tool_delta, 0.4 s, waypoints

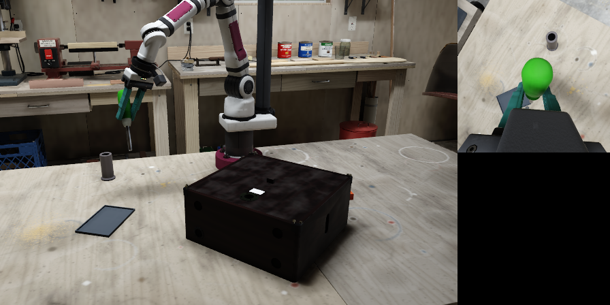R -299 306 1154, -40 92 4, 67 26 70, 29. Camera 553, 0 34 94, 100 0 0

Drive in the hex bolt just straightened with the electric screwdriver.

R391534447471475541471
